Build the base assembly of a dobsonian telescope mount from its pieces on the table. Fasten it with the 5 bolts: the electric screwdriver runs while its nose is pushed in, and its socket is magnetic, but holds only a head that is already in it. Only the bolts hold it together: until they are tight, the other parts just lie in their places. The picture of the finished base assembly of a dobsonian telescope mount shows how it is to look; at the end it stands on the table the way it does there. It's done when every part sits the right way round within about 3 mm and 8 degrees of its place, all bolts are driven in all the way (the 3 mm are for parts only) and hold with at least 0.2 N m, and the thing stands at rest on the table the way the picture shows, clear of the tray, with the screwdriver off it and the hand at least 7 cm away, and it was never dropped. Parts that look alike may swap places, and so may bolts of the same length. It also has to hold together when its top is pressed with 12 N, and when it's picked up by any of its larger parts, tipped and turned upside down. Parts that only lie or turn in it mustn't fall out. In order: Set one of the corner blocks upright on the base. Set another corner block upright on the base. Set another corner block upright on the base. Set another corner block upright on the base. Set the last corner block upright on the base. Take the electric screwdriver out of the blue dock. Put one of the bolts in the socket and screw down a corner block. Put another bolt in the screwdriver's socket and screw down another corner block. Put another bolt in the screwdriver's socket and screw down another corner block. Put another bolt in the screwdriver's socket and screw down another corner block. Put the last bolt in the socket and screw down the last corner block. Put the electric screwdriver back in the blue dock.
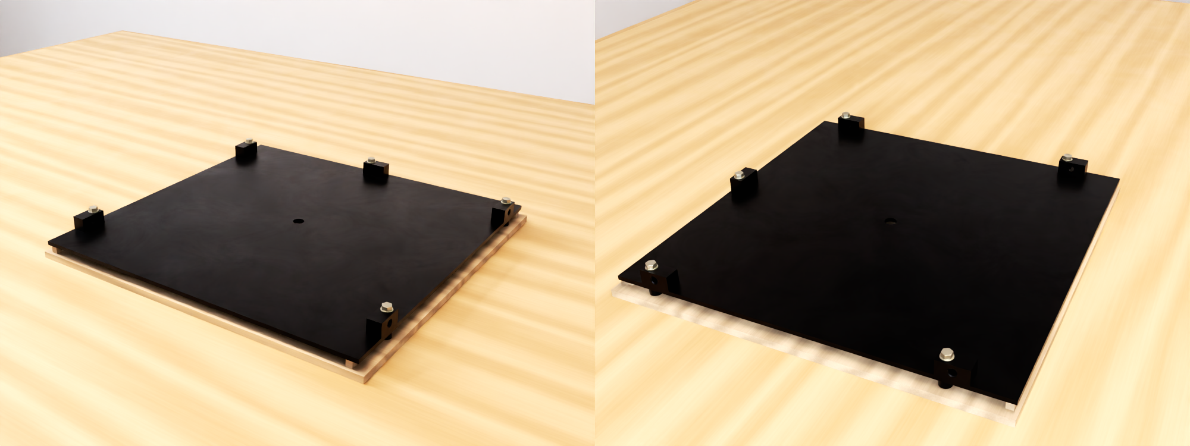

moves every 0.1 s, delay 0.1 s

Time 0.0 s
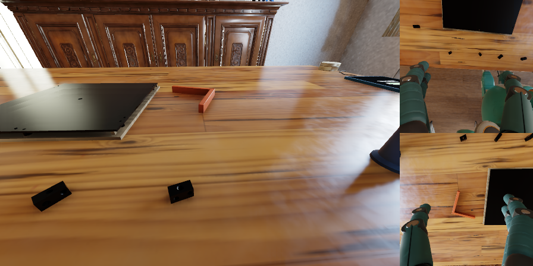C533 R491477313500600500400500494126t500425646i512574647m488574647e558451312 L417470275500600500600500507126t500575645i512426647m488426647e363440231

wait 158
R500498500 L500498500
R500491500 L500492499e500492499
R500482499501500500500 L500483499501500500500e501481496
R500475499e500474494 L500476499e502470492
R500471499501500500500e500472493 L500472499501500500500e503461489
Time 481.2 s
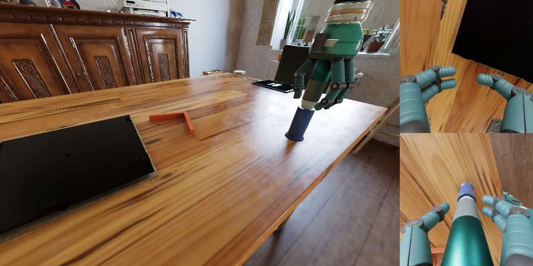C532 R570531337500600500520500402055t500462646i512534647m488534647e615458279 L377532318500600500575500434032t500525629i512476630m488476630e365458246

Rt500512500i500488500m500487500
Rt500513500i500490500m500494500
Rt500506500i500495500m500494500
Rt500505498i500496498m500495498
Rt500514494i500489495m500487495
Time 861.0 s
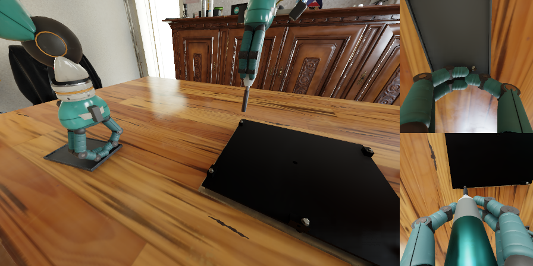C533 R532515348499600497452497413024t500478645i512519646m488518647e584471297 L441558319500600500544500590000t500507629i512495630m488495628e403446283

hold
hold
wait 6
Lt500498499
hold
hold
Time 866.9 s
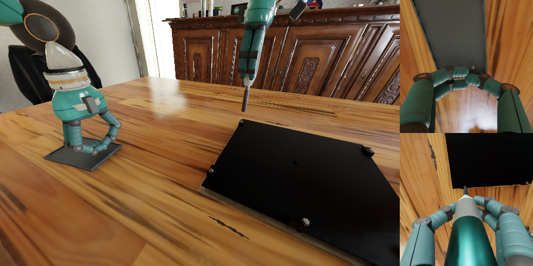C533 R532515348499600497452497413024t500478645i512519646m488518646e584471297 L441553318502600500547499588000t500506629i512495631m488496629e400443280

R498497497 L516489491500524482500
R496493492501500501500 L518492490501528478500
R492487484501501503500e511493497 L519493490503529476500
R488482476501502504500e515488496 L519493490506528475500
R484477468501503506500 L519493490509527475500
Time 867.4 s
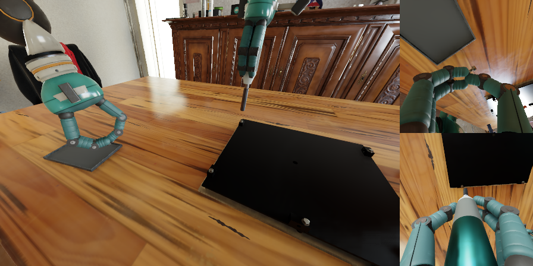C533 R531512344497600498451497413024t500478645i512519646m488518646e586470296 L452546313536593491578475557000t500506629i512495631m488496629e388451273

R481474461501503507500 L519494489511526474500
R479473459501502507500 L520494489513525473500
R478475459500502507500e507494497 L520495490515523473500
R477477459500503508500 L521495490517521473500
R478479459501503508500 L522494490519519472500
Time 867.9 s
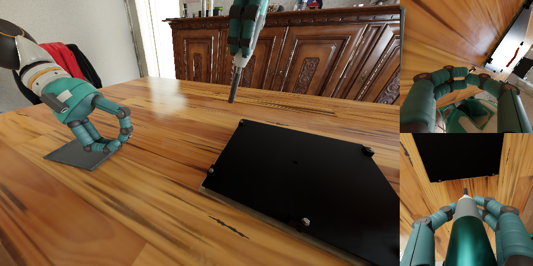C533 R520499324485599502448493415024t500478645i512519646m488518646e593466294 L463542307570569483571430509000t500506629i512495631m488496629e380467266

R478482458500503508500 L521495489520517472500e500537491
R478483459500503508500 L521494489521515472500
R478486462500502508500 L521494490523513471500
R481490467500502507500 L521495490523510471500
R483497475500502505500 L521495490521507474500
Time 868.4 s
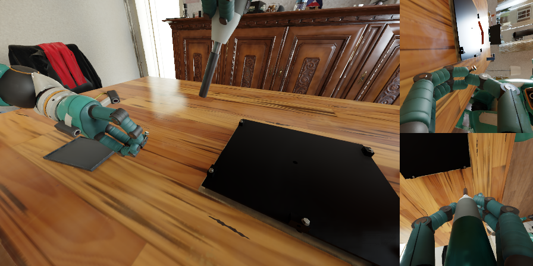C533 R507489302470595505444487418023t500478645i512519646m488517646e592465294 L475537302592533477523411461000t500506629i512495631m488496629e381488260

R485503484500501503500m500484494 L520494490519504477500
R487510493500500502500 L517493492515502483500
R490514499 L514493494510501489500e507513497
R491515501 L510493497505500494500
R493513502 L506495498
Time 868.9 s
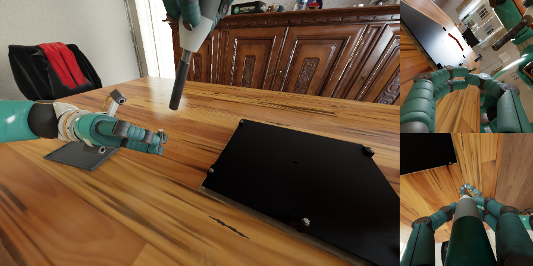C533 R499493295465594506444484419023t500478645i512519646m488518646e588468296 L485533297597505476487426434000t500506629i512495631m488496629e386504256

R495510501
R496505501
R498502501 L500500500
hold
hold
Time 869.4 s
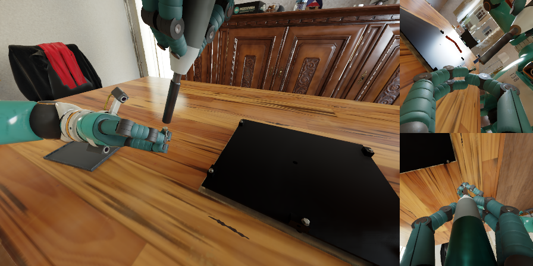C533 R496498295465593506444484419023t500478645i512519646m488518646e586471296 L487532296597503476486427433000t500506629i512495631m488496629e386504255

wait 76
Li500503499
hold
hold
hold
hold
hold
hold
hold
hold
hold
hold
hold
hold
hold
hold
hold
R500500500
R500502500
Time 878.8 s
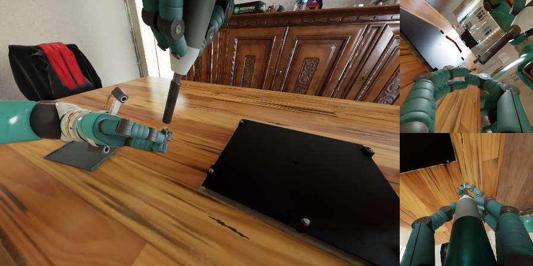C533 R496498295465593506444484419023t500478645i512519646m488518646e586471296 L487532297597503476486427433000t500506629i512496631m488496629e386504256

R501504499
R501504499 L500499500
R501503500
R500502500
R500502500
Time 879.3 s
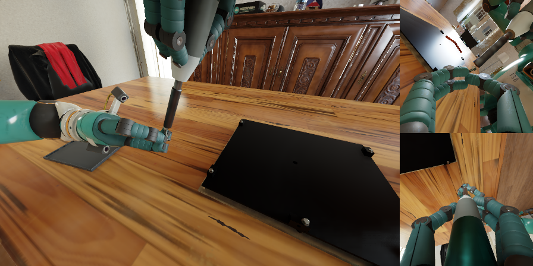C533 R496500295465593506444484419023t500478645i512519646m488518646e586473296 L487532297597503476486427433000t500506629i512496631m488496629e386504256

hold
R500501500
hold
R498500500
R497500500499500499500
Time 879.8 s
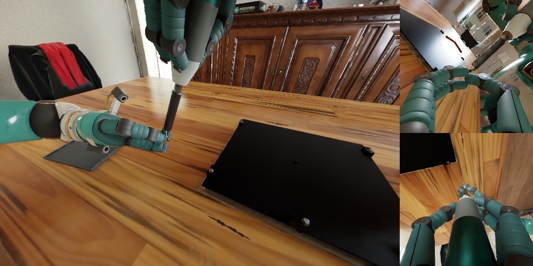C533 R496501295465593506444484419023t500478645i512519646m488518646e587473295 L487532297597504476486427433000t500506629i512496631m488496629e386504255

R496499501499500498500 Lt500497498
R495499501499500497500
R494498502499501496500
R494498502498503495500
R493498502497507494500
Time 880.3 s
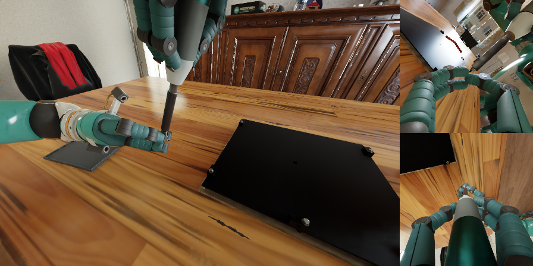C533 R494501296469595505443485419023t500478645i512519646m488518646e582472297 L487532297597503476486427433000t500506629i512496631m488496629e386504256

R493498502495512494500
R494498501495516494500
R495498501496518495500
R495498501496518496500
R497498501496518497500 Li500503498
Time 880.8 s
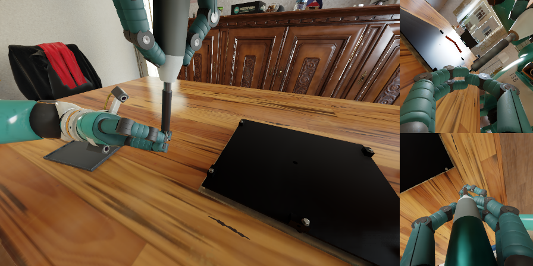C533 R491500297480598503424486437023t500478645i512519646m488517646e573468300 L487532297597503476486427433000t500506629i512496631m488496629e386504256

R499499500497518499500
R499499500498517500500
R499499500497518500500
R499499500497518500500
R499499500498518500500
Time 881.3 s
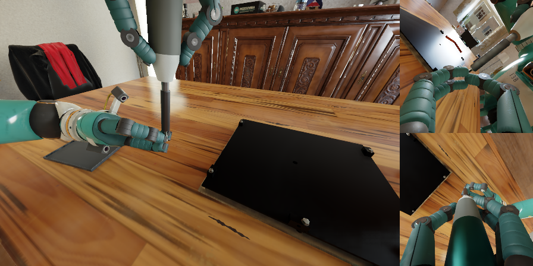C533 R490500297484599502407486467023t500478645i512519646m488517646e570467300 L487532297597503476486427433000t500506629i512495631m488496629e386504256

R500499500498518500500e501491500
R500499500497518500500e503484500
R500499500497518500500
R499500500497518500500
R499500499498517500500
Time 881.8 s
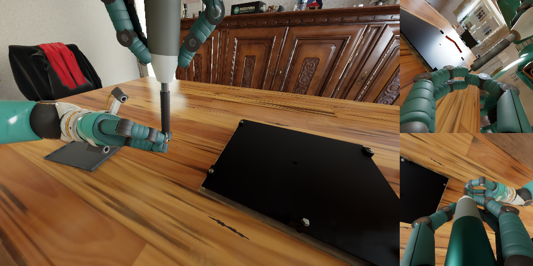C533 R490500297485599503401485502023t500478645i512519646m488518646e570463300 L487532296597503476486427433000t500506629i512495631m488496629e386504255

R499499499498518500500
R499499499498518500500
R499500500498518500500
R499500500498518500500
R499500500497518500500e498496501
